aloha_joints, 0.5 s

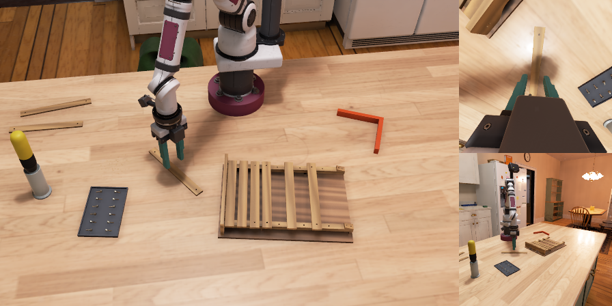R joints 37 32 121 -7 31 -80, 272 -202 48, 1 0 -100, 57 -82 0, 34. Camera 1131 -171 995, -67 9 -74, 13 99 0
[0.644, 0.564, 2.109, -0.121, 0.541, -1.405, 0.42]

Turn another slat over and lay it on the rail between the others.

[0.657, 0.617, 2.117, -0.119, 0.473, -1.386, 0.42]
